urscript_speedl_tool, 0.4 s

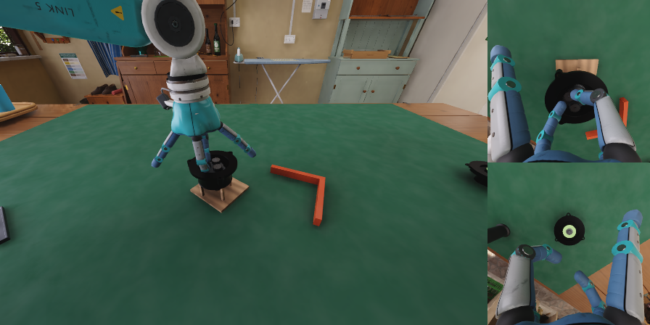R 606 97 317, 0 100 -1, 100 0 5, 30, tips 0 -22 112, 92 0 112, 0 21 111, -95 0 110. L -75 198 283, 5 100 3, -12 -3 99, 14, tips 0 13 122, 94 0 110, 0 -14 123, -92 0 112. Base. Head -3 35. Camera 287, 0 58 82, 100 0 0

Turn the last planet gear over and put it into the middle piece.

speedl(in_tool([0.000, 0.000, 0.000, 0.00, 0.00, 0.00]), a=5) # right
rq_move(196) # right
set_thumb([0.000, 0.000, 0.000]) # right
set_index([0.000, 0.000, 0.000]) # right
set_middle([0.000, 0.000, 0.000]) # right
set_ring([0.000, 0.000, 0.000]) # right
speedl(in_tool([-0.004, 0.000, -0.022, 0.00, 0.00, 0.00]), a=5) # left
rq_move(215) # left
set_thumb([0.000, 0.003, 0.000]) # left
set_index([0.000, 0.000, 0.000]) # left
set_middle([0.000, 0.000, 0.000]) # left
set_ring([0.000, 0.000, 0.000]) # left
set_base([0.000, 0.000, 0.000])
set_head([0.00, 0.00])
